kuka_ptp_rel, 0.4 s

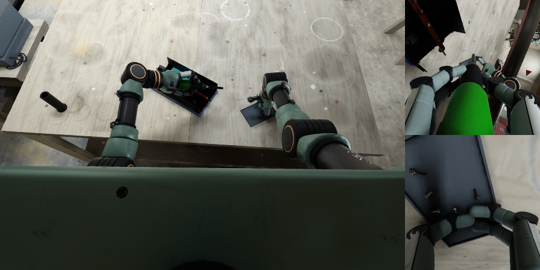R joints 33 2 33 -5 -60 -8, 570 -279 2, 9 -11 -99, 98 18 7, 0, tips 0 -6 128, 12 5 129, -12 4 130. L joints 15 -2 76 52 -74 110, 566 36 188, 28 -78 -56, 30 -48 82, 20, tips 0 19 144, 12 -17 146, -12 -19 146. Torso joints 855. Base. Camera 111 1 830, 36 0 -93, 1 -100 0

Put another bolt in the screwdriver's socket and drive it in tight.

R: PTP_REL {A1 -4.59, A2 0.07, A3 13.28, A4 0.49, A5 -8.64, A6 -0.83}
R: SET_middle({middle_x 0.0, middle_y -0.6, middle_z 1.0})
L: PTP_REL {A1 -0.06, A2 0.01, A3 0.08, A4 0.01, A5 -0.01, A6 0.00}
L: GRIP(5.3)
